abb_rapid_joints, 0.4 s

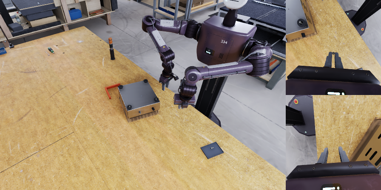R joints 102 56 -125 129 -67 -9 -109, 336 -220 844, -1 0 -100, 100 -4 -1, 34. L joints 106 11 -115 72 -71 38 12, 522 20 957, -22 -18 -96, -64 77 1, 8. Torso joints 716. Base. Camera 1205 313 1748, -54 -47 -70, -66 75 0
T_ROB_R: MoveAbsJ [102.3,56.5,-124.6,129.1,-66.6,-9.5,-109.2], vmax, fine, tool0;
T_ROB_R: g_MoveTo 34.4;
T_ROB_L: MoveAbsJ [106.3,10.8,-114.5,71.7,-71.3,37.7,11.6], vmax, fine, tool0;
T_ROB_L: g_MoveTo 8.4;
Set_torso [716.0];
Set_base [0.0,0.0,0.0];

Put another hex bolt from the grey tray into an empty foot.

T_ROB_R: MoveAbsJ [102.2,56.1,-124.5,129.0,-66.7,-9.4,-108.9], vmax, fine, tool0;
T_ROB_L: MoveAbsJ [106.3,11.1,-114.6,71.9,-71.3,37.7,11.5], vmax, fine, tool0;
T_ROB_L: g_MoveTo 6.3;
Set_base [-17.1,-97.4,-5.9];
